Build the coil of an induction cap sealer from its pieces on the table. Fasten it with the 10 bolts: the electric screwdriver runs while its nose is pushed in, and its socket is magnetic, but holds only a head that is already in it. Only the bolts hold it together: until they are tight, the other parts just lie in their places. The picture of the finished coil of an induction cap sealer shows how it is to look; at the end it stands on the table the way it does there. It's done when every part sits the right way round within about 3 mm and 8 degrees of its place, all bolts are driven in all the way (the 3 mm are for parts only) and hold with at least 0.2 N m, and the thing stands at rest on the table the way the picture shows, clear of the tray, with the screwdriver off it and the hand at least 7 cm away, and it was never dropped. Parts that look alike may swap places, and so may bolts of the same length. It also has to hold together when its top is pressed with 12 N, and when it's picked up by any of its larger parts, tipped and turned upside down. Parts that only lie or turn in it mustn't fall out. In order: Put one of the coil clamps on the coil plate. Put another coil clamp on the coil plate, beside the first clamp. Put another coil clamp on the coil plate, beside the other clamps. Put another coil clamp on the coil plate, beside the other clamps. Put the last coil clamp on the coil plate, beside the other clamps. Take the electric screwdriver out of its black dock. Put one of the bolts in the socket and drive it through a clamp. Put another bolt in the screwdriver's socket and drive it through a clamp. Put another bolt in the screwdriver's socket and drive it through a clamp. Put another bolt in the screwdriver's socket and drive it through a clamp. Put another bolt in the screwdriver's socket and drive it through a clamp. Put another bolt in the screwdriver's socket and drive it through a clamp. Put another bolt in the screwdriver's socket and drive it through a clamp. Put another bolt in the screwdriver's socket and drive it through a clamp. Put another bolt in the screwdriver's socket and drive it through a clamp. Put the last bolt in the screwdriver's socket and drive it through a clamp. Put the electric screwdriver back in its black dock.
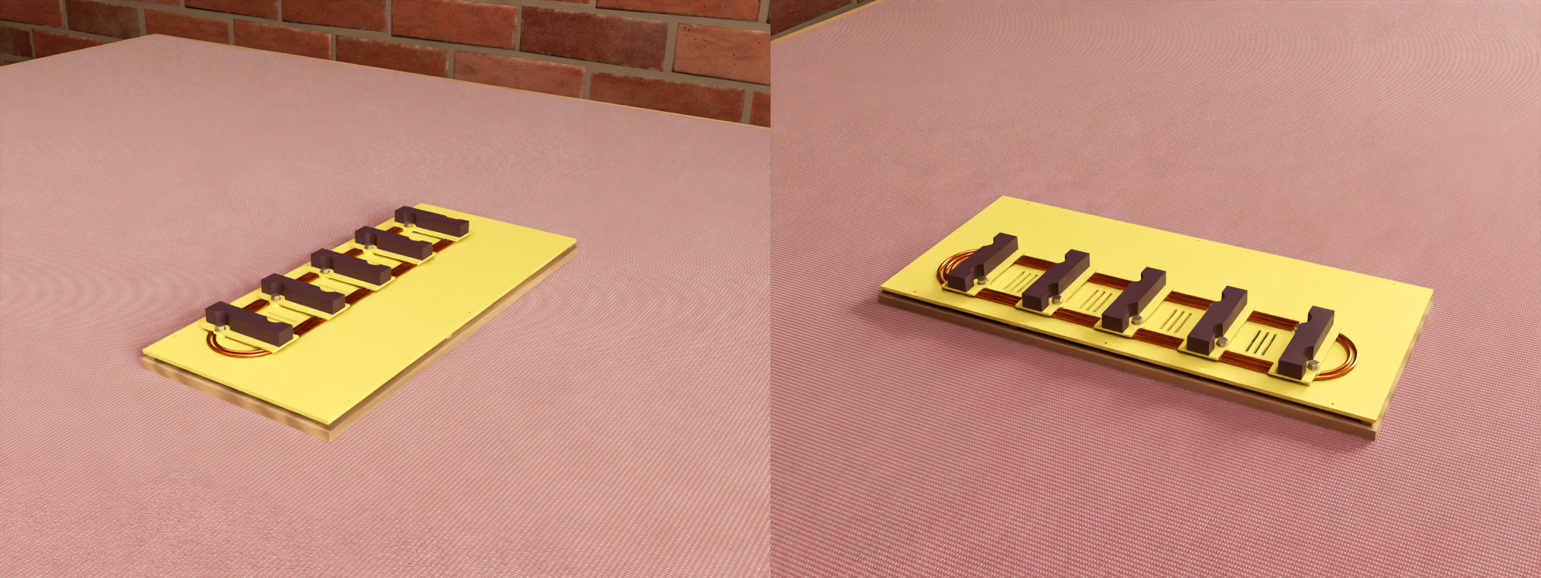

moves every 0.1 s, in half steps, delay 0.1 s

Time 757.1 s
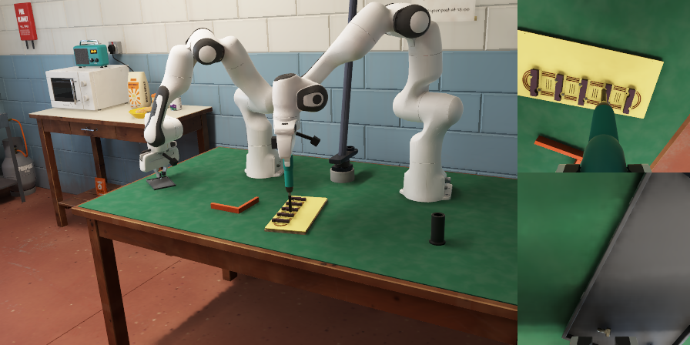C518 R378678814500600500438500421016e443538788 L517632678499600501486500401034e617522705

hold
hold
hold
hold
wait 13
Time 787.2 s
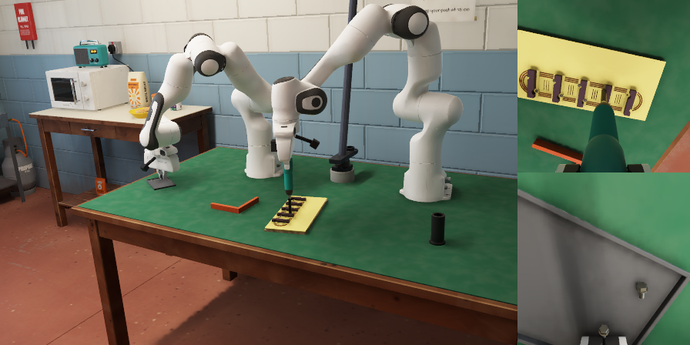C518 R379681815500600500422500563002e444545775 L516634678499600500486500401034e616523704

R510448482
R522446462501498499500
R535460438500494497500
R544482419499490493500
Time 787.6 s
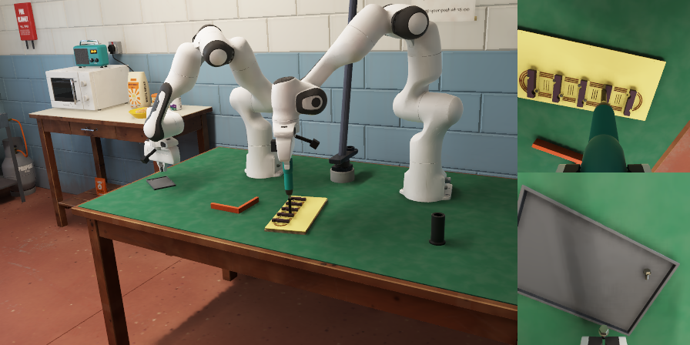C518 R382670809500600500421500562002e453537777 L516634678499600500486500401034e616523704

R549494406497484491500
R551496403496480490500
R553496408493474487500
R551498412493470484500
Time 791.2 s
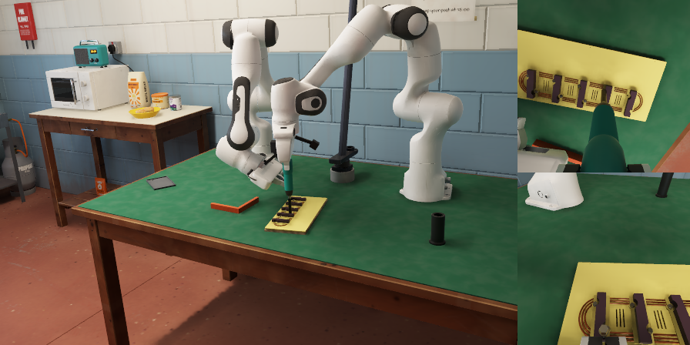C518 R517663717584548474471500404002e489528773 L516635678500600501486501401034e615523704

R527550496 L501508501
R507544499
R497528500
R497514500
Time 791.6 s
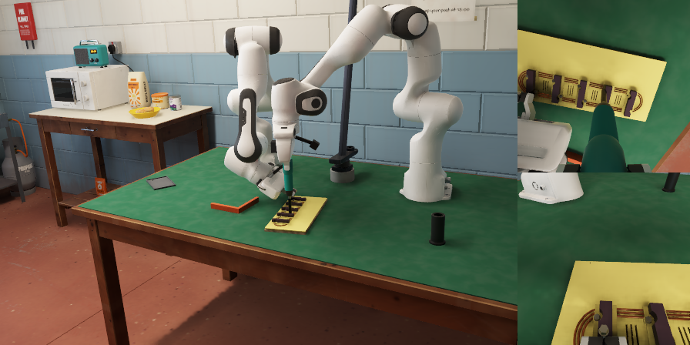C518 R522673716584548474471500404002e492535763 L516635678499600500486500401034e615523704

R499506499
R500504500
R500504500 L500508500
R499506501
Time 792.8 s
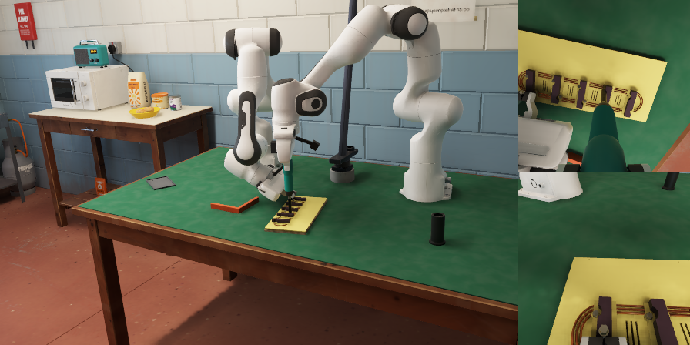C518 R522674716584547474470500404002e492536762 L516635678500600500486500401034e615523703

hold
L501508499
hold
L500508500
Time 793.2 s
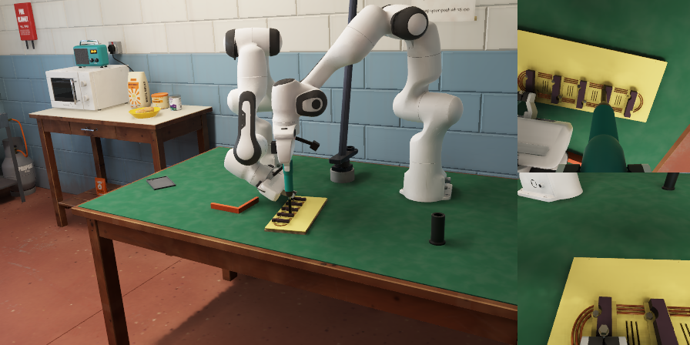C518 R522674716584547474470500404002e492536762 L516636678499600501487501401034e615523703

hold
hold
L500508500
hold
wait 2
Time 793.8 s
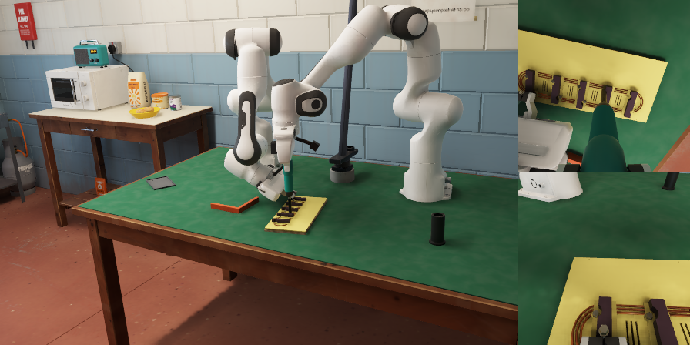C518 R522674716584547474470500404002e492536762 L516636678500600501487501401034e615523703

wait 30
L500506500
L500494500
L499480501
L496464507
L491448514499496501500
L488448522500490500500
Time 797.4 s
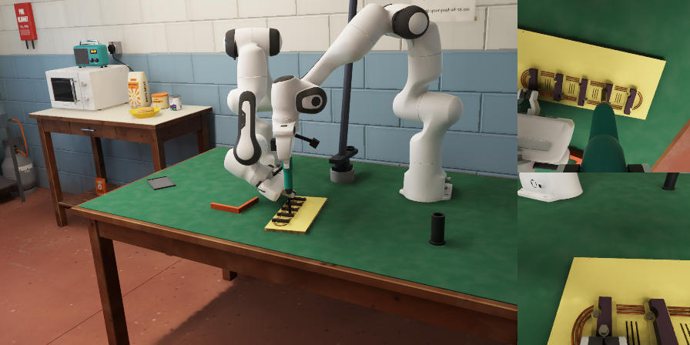C518 R522674716584547474470500404002e492536762 L516632678499600501486500401034e617522705

R499504501 L485460528500482500500
R497490500 L482464531500478500500
R496472499 L482466531500476500500
R488456487499500499500 L482466528500476500500
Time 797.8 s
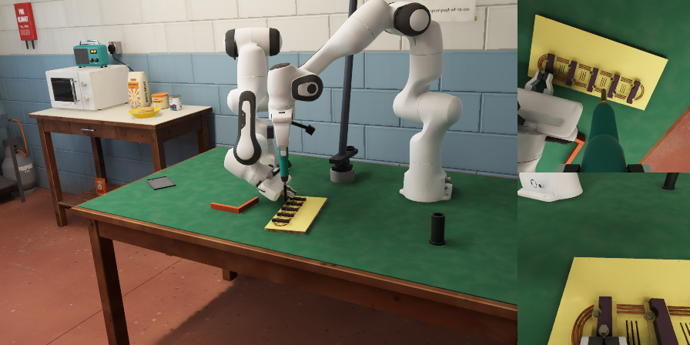C518 R522673716584548474470500404002e492535762 L513623684499600500499500400034e619521709

R478454474497502494500 L484466529501478499500
R463470461495506486500 L484468529501478499500
R451490450491510479500 L484470527500478500500
R445500442489512474500 L484478524500482500500
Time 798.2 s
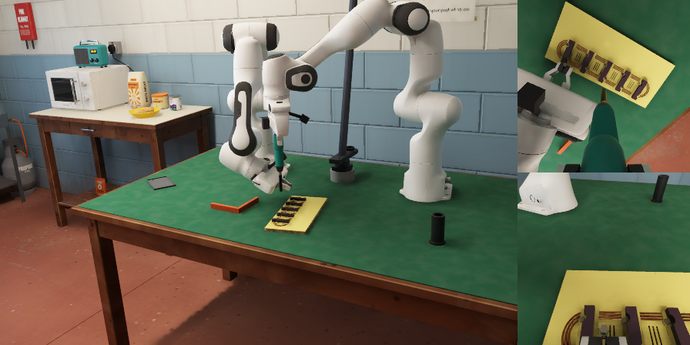C518 R517665711585543471468500405002e489532767 L509615690499600500517500401034e620521711

R445500442489512474500e467542454 L485484522500488500500
R454500455492508483500 L490496518500492500500
R469502468495504491500 L493502513500494500500
R485500481 L496512507
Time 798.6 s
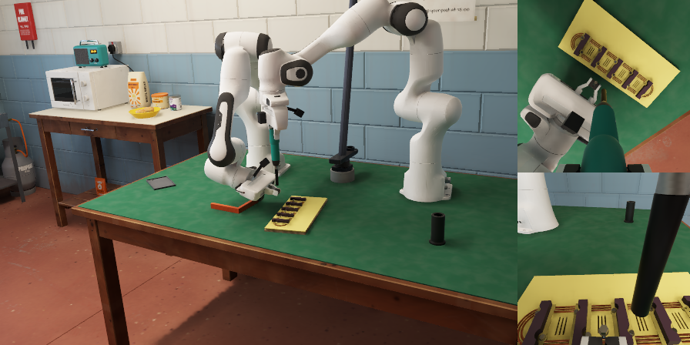C518 R506665699589527463462499408002e482540758 L506612695499600500527500404034e619521711

L500518503
R501500499 L501516501
R500500500
R500500500
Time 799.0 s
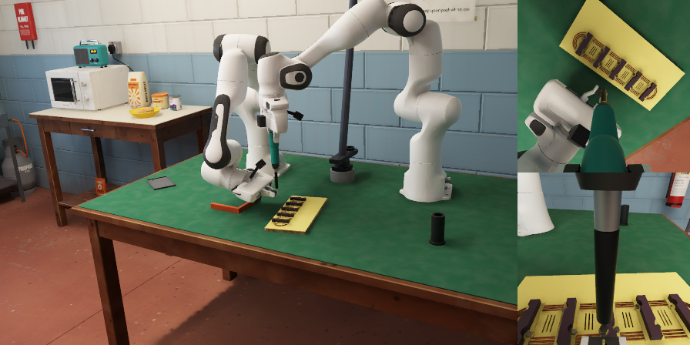C518 R504665697589525462461498408002e481541757 L506616696499600500529500404034e617522710

hold
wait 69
R501496499
R506494497
R506494497
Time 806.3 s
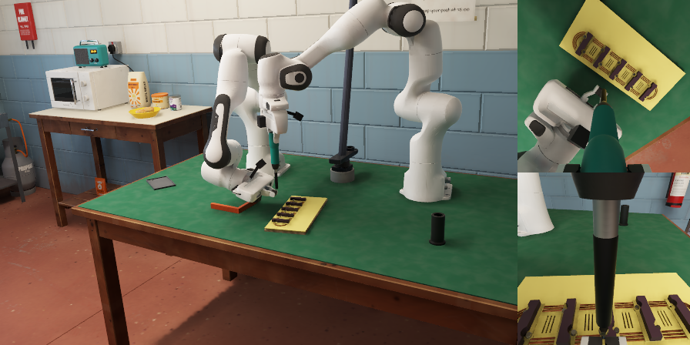C518 R505664697589525461461498408002e481541757 L506616696499600500529500404034e617522710

hold
R500498500
R500496500
R499496499
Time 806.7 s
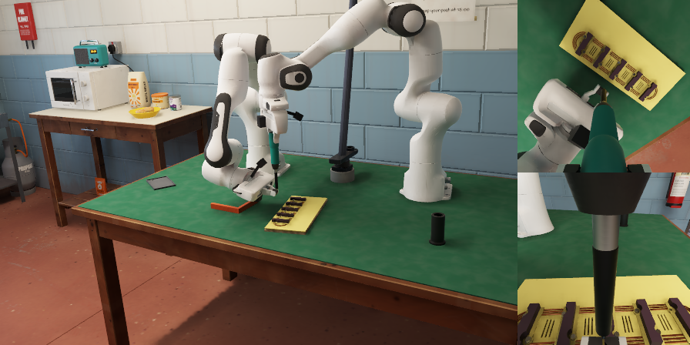C518 R505664696589526462461498408002e482540758 L506616696499600500529500404034e617522710

R499496499
hold
R500498500
hold
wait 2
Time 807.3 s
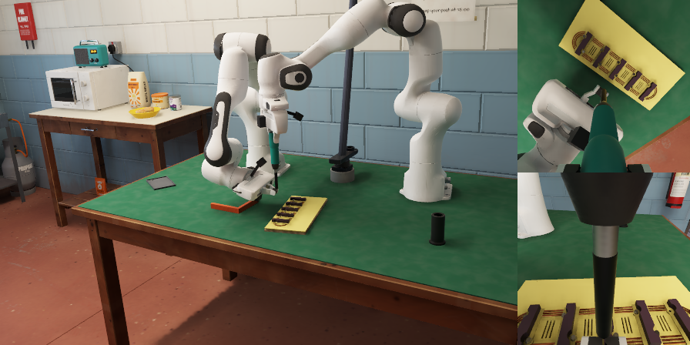C518 R505663696589526462461498408002e482540758 L506616696499600499529500404034e617522710

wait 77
R500500500500500500514
R500500500500500500508
hold
hold
hold
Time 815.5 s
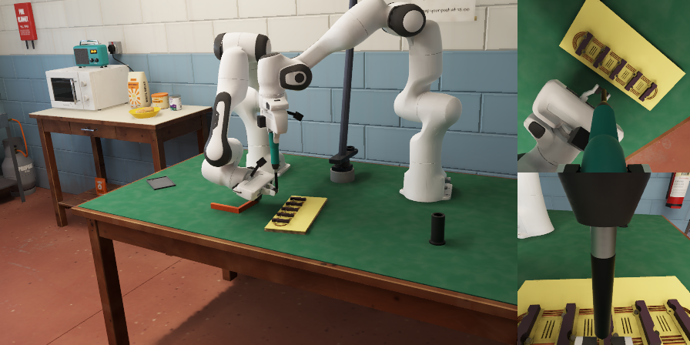C518 R505663696589525462461498408009e482540758 L506616696499600500529500404034e617522710

hold
R490498504 L500492497
R471494514 L499478493
R448492530501500501504 L496476482
R433492548 L495492463500498500500
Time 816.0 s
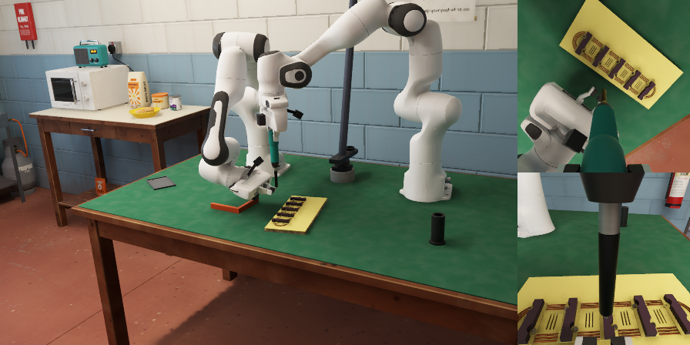C518 R501662698589526462461498408009e480539759 L506613695499600500529500404034e618521710

R422496561501500504500 L494512445500496500500
R419500566505500509500 L493520429500494500500
R418504565507500513500 L493524418500494500500
R417508566511500517500 L493528409500494500500
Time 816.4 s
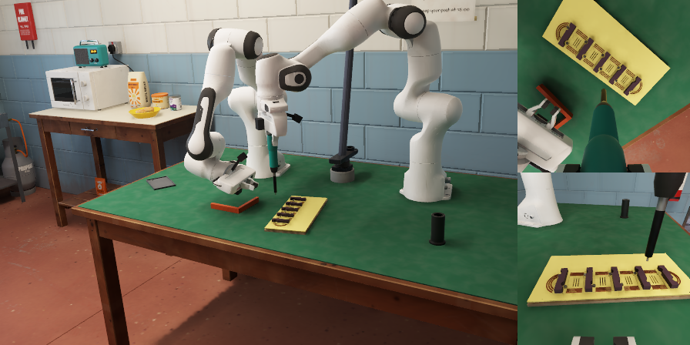C518 R484661711587531462460499408013e475536764 L504616682499600500532500405034e615523707

R415510568512500521503e492482530 L495532416500494500500
R418508571514500526500 L496538438
R419508572515500527496 L497542459499498501500
R421508573515500527500 L498542480
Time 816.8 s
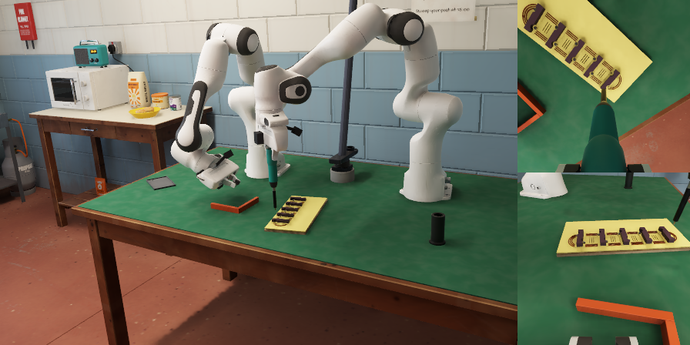C518 R466663726580548465460500409016e472532771 L503624666500600500535500406034e610526699

R421510573515500527500 L499538493
R419510572516502529500 L497528500
R418508571516502529500 L500518500
R417502569515500527500
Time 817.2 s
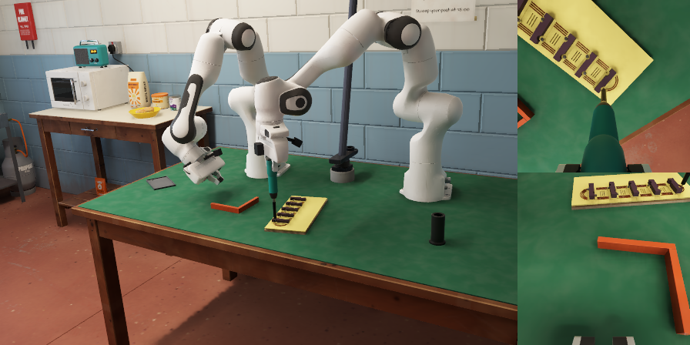C518 R449665742568567470458502409012e470528779 L503632664499600499535500406034e607529695

R414502569514500529500 L500500500
R414506572515502530504
R415510573516502529500
R415508570515502527500e496500504
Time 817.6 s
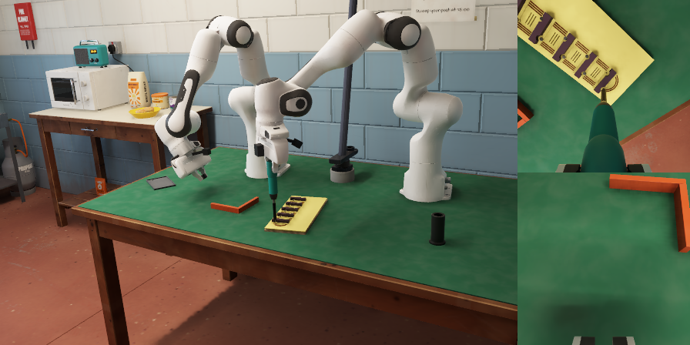C518 R431666757553582477457502410016e469525786 L503632664499600499535500406034e606529695

R414504569514502529500
R414500569515502530500
R415500570515502530500
R417504572515502530500
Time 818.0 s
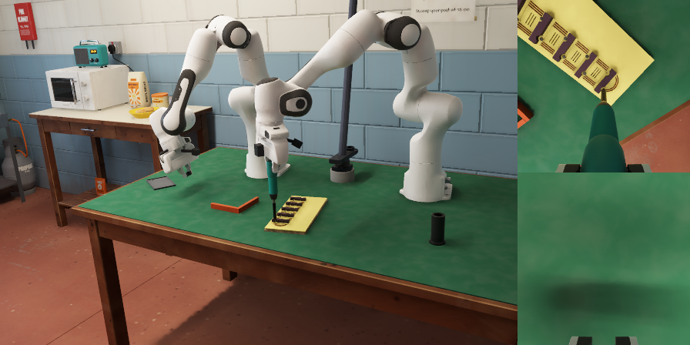C518 R413666772535592485455502411016e467525787 L503632664499600499535500406034e606529695

R417508572514504529500
R414506572514504529500
R414504572514502529500e475522471
R412504570511502526500
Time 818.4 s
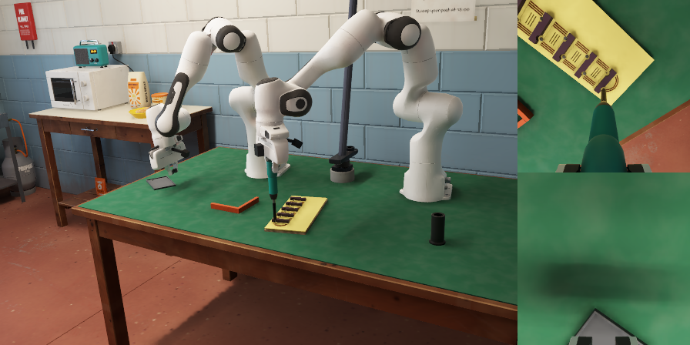C518 R395667788515599493452501412016e463528785 L503632664499600499535500406034e606529695

R412504570509502521500
R414502572508502517500
R422508564505502511500
R440526550
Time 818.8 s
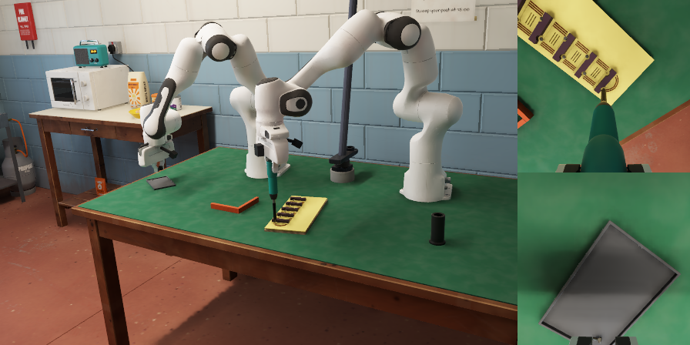C518 R377668803502600499451500413016e455533781 L503632664499600499535500406034e607529695

R460540533503500503500
R480546517
R493538504500500503500
R499520499
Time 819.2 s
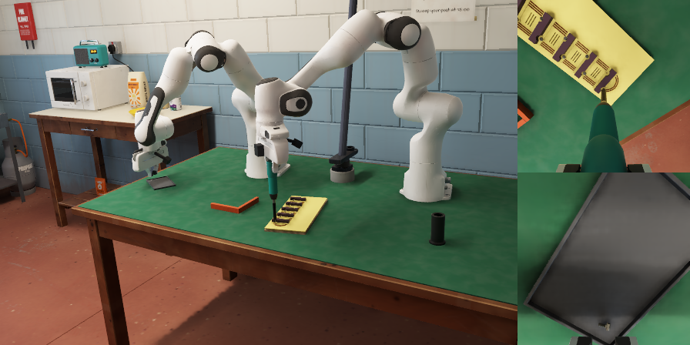C518 R370675809501600500451501413016e444542779 L503632664499600499535500406034e607529695

hold
hold
hold
R500500500
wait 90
R500504500
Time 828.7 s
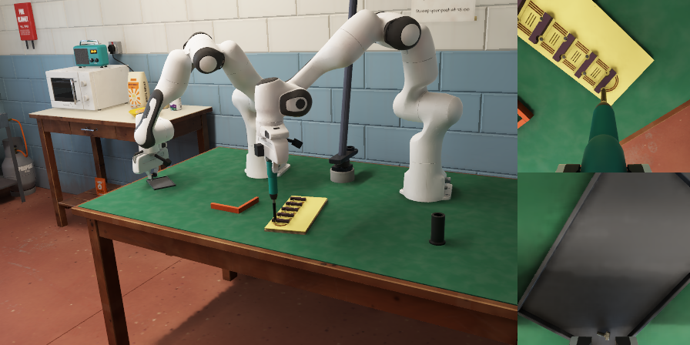C518 R369677809500600500451500413016e443543779 L503632664499600499535500406034e606529695

R499514501500502500500 L500500503
R499522501 L500502503
R499516501500502500500 L500502500
R497506500 L500502497
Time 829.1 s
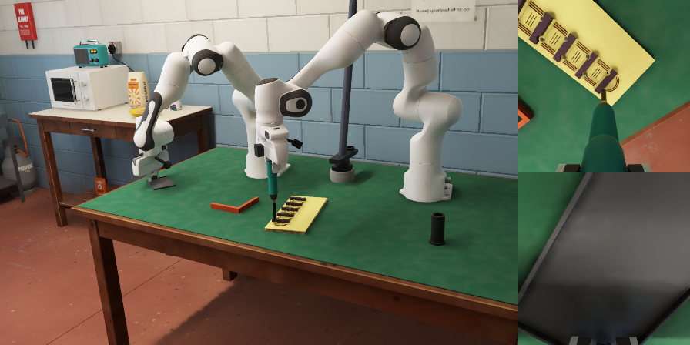C518 R369680809500600500450500413016e441545778 L503633665499600499535500406034e606529695

R500502500
R501504499500500500484 L500502500
R500502500 L500502500
L501502499
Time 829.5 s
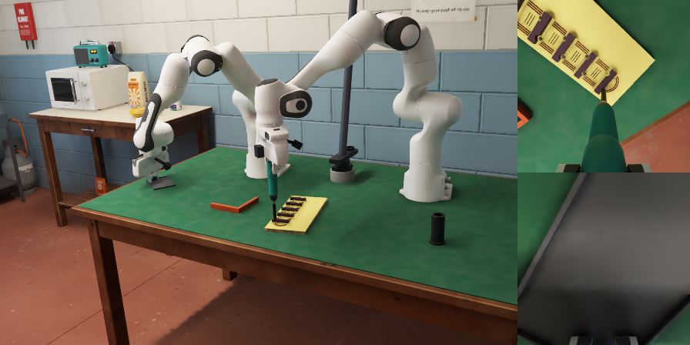C518 R369681809500600500450500414016e440546778 L503633664499600499535500406034e606529695

hold
R501496499
R506490497
R509488495
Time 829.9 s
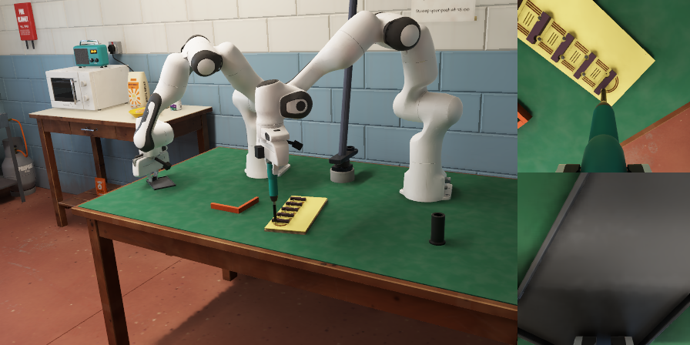C518 R369681809500600500450500414010e440546778 L503634664499600499535500406034e606529695

R509500495
R507510496
R504510499
R501504499500500500514
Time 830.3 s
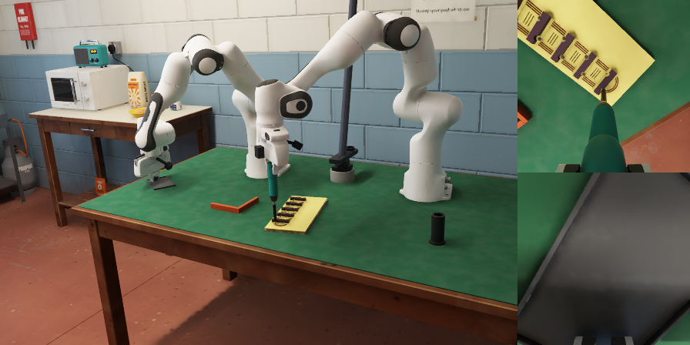C518 R371681808500600500450500414010e441545778 L503634664499600499535500406034e606529695

R500502500500500500507
hold
hold
hold
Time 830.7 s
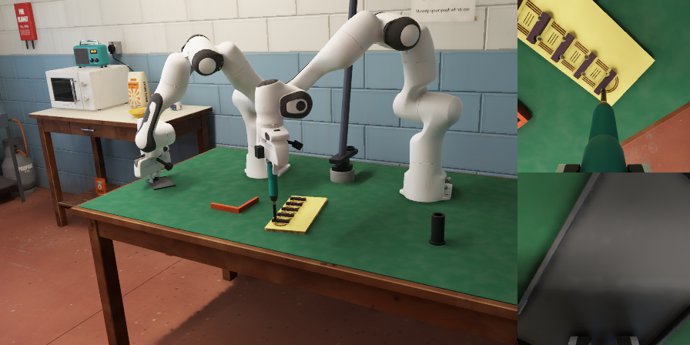C518 R371681807500600500450500413017e441545778 L503634664499600499535500406034e606529695

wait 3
R501496501
R500486503
R500482503500506500503
R499488501500516500500
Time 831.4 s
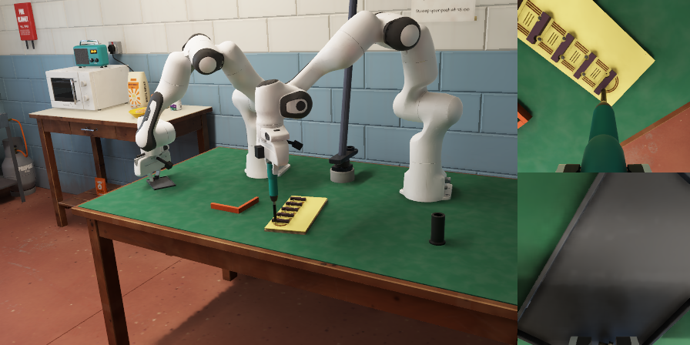C518 R371679808500600500449500414017e442544778 L503634664499600499535500406034e606529695

R501498501500526500500
R501500501500532500495
R501500501500536500500e503508483
R499500501500536500500
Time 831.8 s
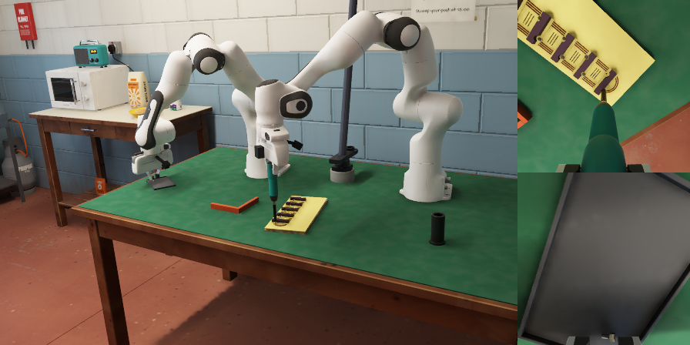C518 R371679808500600500433500426020e443544777 L503634664499600499535500406034e606529695

R499500501500536500497
R499498501500536500500
R500498500500536500500
R501500501500536500500
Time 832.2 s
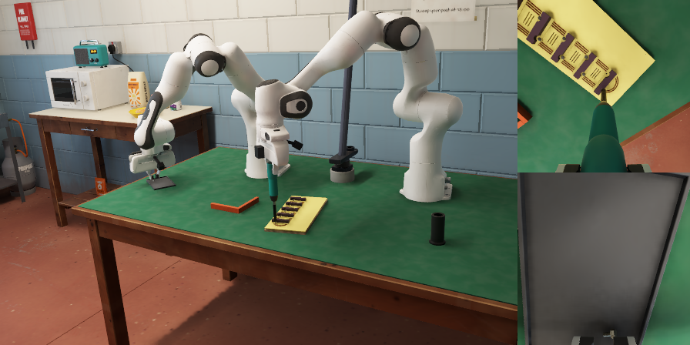C518 R371678809499600500415500448014e444545774 L503634664499600499535500406034e606529695

R501500501500536500500
R499498504500538500500
R499498504500536500503
R500502503499536499500
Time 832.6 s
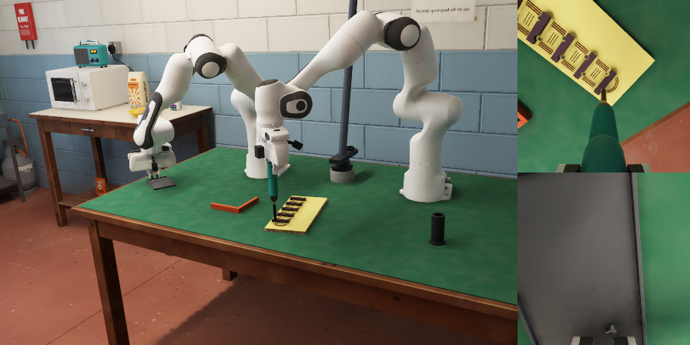C518 R371678809499600500403499474014e444546773 L503634664499600499535500406034e606529695

R499502501499536499495
R499502501500536500500
R500500500500536500500
R500500503501536499500
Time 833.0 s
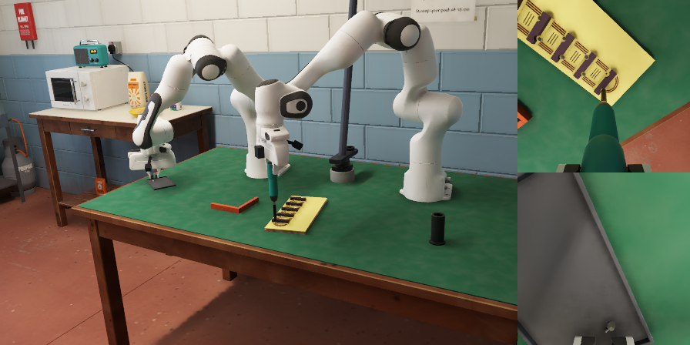C518 R371679810500600500400500502011e444547771 L503634664499600499535500406034e606529695

R500500503500536500500
R501500501500536500500
R500498503500536500500e505508485
R499498501500534500503
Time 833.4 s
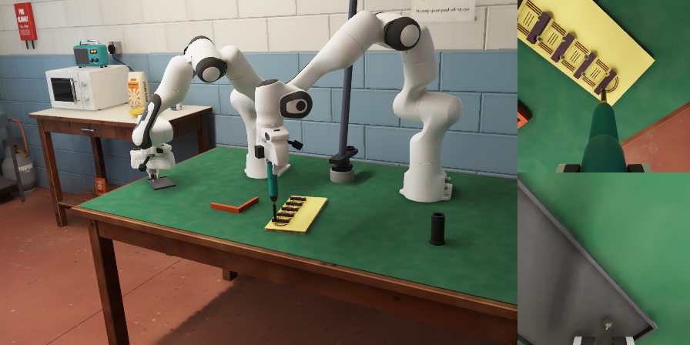C518 R371678810500600500405500530011e445549769 L503634664499600499535500406034e606529695

R499500501500530500500
R499500501500522500500
R500500503500514500500
R499500501500506500503
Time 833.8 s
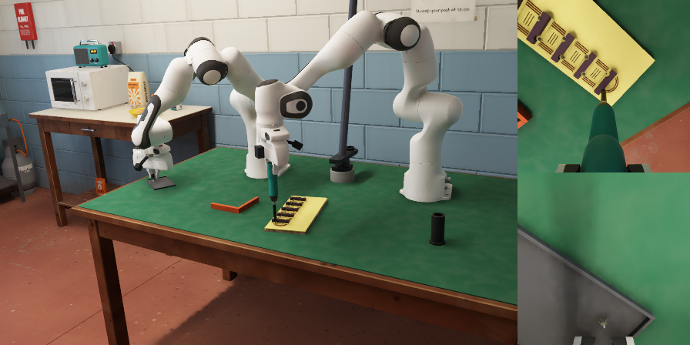C518 R371678810500600500412500548011e445550767 L503634664499600499535500406034e606529695

R500500500500502500503
R500500500500500500495
hold
hold
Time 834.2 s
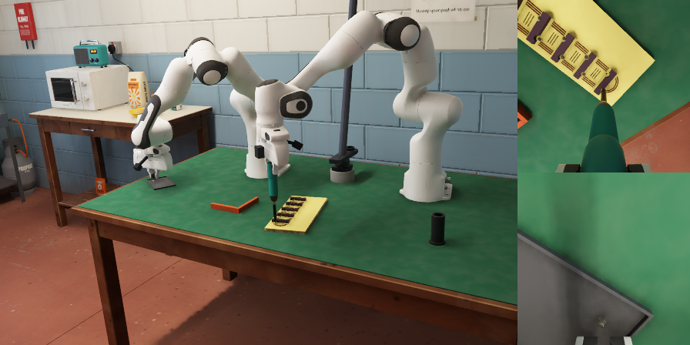C518 R371678811500600500414500550009e445550767 L503634664499600499535500406034e606529695

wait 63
R500504500
R503512500
R504516501500502500500 L501500501
R504512501
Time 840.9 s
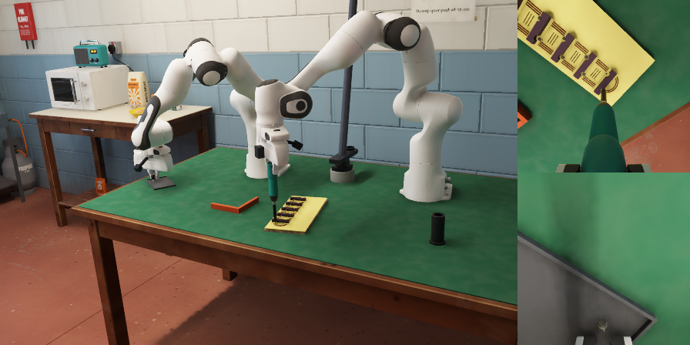C518 R371680811500600500414500550009e445551766 L503634664499600499535500406034e606529695

L499500501
R500502500 L499500501
L500502500
hold
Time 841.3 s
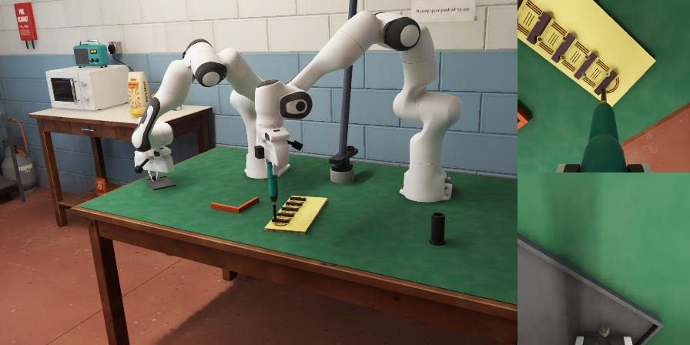C518 R371681811500600500414500551009e444552766 L503634664499600499535500406034e606530695

hold
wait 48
R500500500500500500491
hold
hold
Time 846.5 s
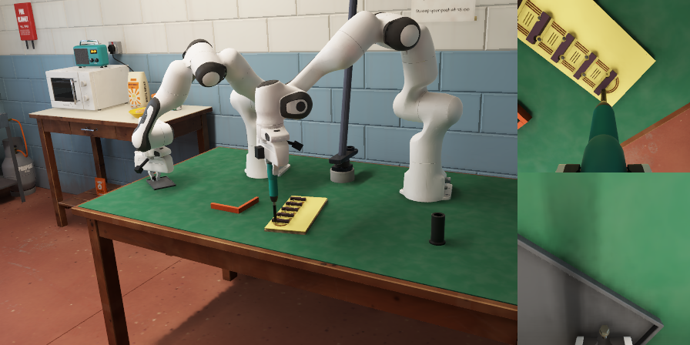C518 R371681811500600500414500551003e444552766 L503634664499600499535500406034e606530695

hold
hold
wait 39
R500488500
R500468500
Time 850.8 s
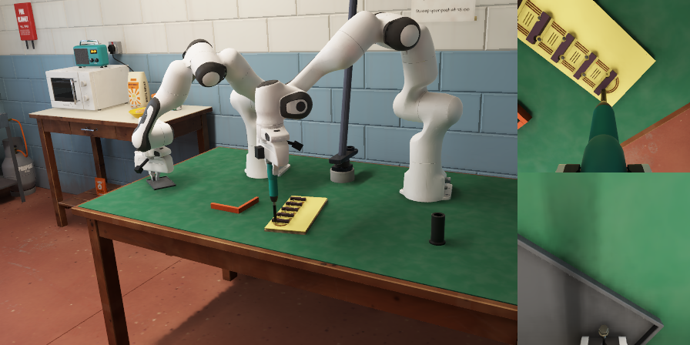C518 R371681811500600500414500551002e444552766 L503634664499600499535500406034e606530695

R506450492
R522442474
R536454448500496497500
R548476426499492496500
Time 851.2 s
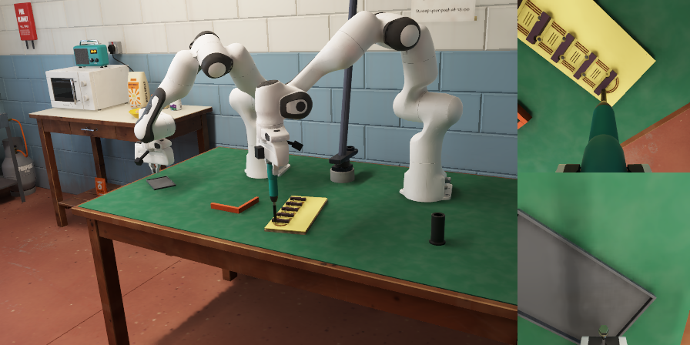C518 R374670807500600499414500551002e451544768 L503634664499600499535500406034e606530695

R555494416496490493500
R560500412495486491500
R558500413492480489500e542480501
R557500415490476487500 L500500500
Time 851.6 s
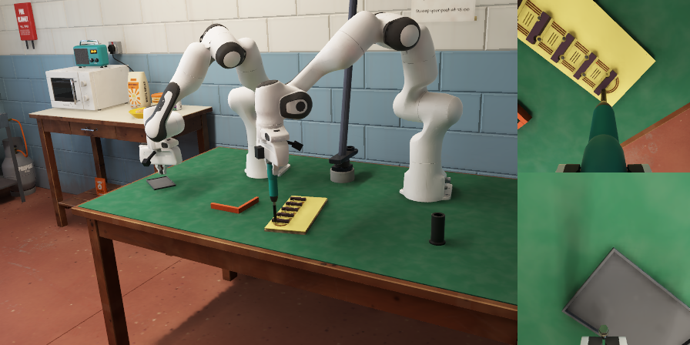C518 R386669789505600497410506542002e463537768 L503634664499600499535500406034e606530695

R558498416486474486500
R561496413485472484500
R561496413483472486500
R563496412483472486500
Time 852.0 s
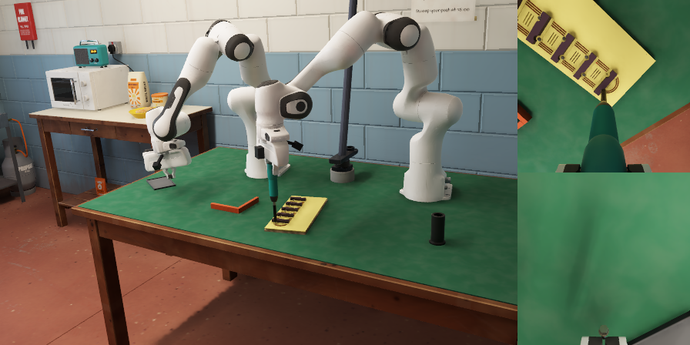C518 R399668771517598489404519522002e470533771 L503634664499600499535500406034e606530695

R562496415482472487500
R564496416480472488500
R568496421479472487500
R571496424478472488500
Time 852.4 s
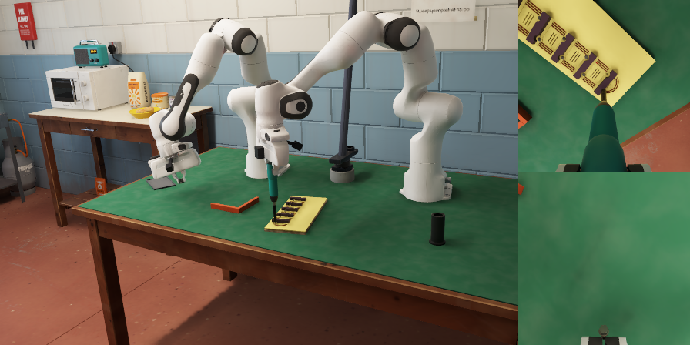C518 R413667752529594481404529499002e473530774 L503634664499600499535499406034e606530695

R572496428476474490500e514494503
R573496432476474490500
R575496436476474490500
R578498439475474491500
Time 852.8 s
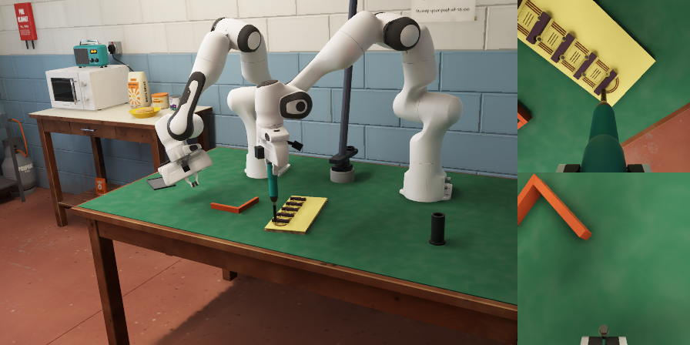C518 R427667739539588474409533477002e476528775 L503634664499600499535500406034e606530695

R583498442475476491500
R589496448475476491500
R590494452473478492500
R591494457470478492500
